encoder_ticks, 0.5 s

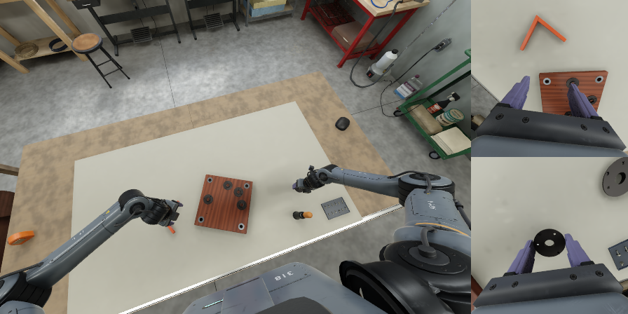R joints 22 61 -81 81 -32 -18 -60, 260 -443 65, 1 0 -100, -41 -91 -1, 60. L joints 42 53 -79 111 -71 -35 9, 320 249 230, 0 0 -100, 77 -64 0, 76. Torso joints 676. Base. Camera 213 -17 1023, 35 -11 -93, -30 -95 0
2303,2748,1127,2965,1685,1840,1367,60,2527,2654,1154,3311,1236,1651,2150,76,676,0,0,2048

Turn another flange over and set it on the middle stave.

2306,2767,1131,2994,1672,1835,1377,56,2527,2653,1154,3310,1235,1650,2150,76,676,0,0,2048
